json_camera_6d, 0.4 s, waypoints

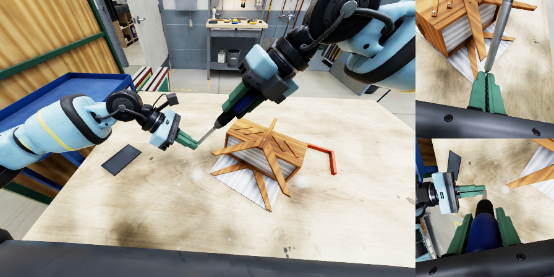R 62 -68 330, -57 52 64, 82 28 50, 34. L -46 19 437, 73 49 47, -6 74 -67, 2. Base. Head 3 48. Camera 547, 0 -67 -74
{"right": {"position": [0.062, -0.068, 0.330], "rotation": [-0.078, -0.805, 0.588, 0.820, 0.284, 0.498], "gripper": 0.034}, "left": {"position": [-0.046, 0.019, 0.437], "rotation": [0.676, -0.467, -0.570, -0.056, 0.739, -0.672], "gripper": 0.002}, "base": [0.000, 0.000, 0.000], "head": [0.055, 0.835]}

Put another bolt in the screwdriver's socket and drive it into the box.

{"right": {"position": [0.062, -0.068, 0.329], "rotation": [-0.088, -0.807, 0.584, 0.816, 0.278, 0.507], "gripper": 0.024}, "left": {"position": [-0.046, 0.018, 0.435], "rotation": [0.675, -0.468, -0.571, -0.055, 0.739, -0.671], "gripper": 0.000}, "base": [0.000, 0.000, 0.000], "head": [0.055, 0.835]}
